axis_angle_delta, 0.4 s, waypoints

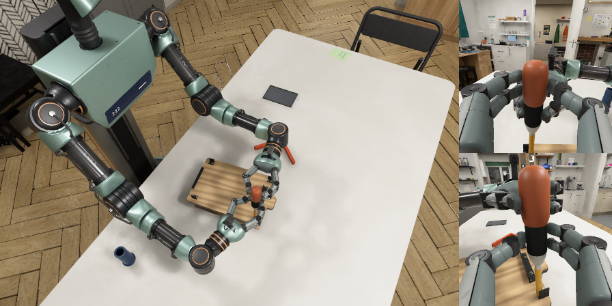R 656 -82 206, 19 98 -2, 98 -19 3, 23, tips 0 -19 145, 12 21 146, -12 21 146. L 655 -70 254, 16 -99 3, -99 -16 -1, 28, tips 0 22 144, 12 -23 146, -12 -23 146. Base. Camera 831 -444 1088, -32 46 -83, 86 51 -5

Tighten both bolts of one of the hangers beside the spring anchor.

right position: 0.0 -0.1 0.0; rotation: 0.19 0.45 0.88 0.7; gripper: 0.8; thumb: 0.0 3.1 -1.7; index: 0.0 -2.7 -1.2; middle: 0.0 -2.7 -1.1
left position: 0.1 0.0 0.0; rotation: 0.93 0.18 -0.31 0.1; gripper: 1.4; thumb: 0.0 -3.2 -1.6; index: 0.0 2.5 -1.0; middle: 0.0 2.4 -0.9
base: 0.0 0.1 0.0
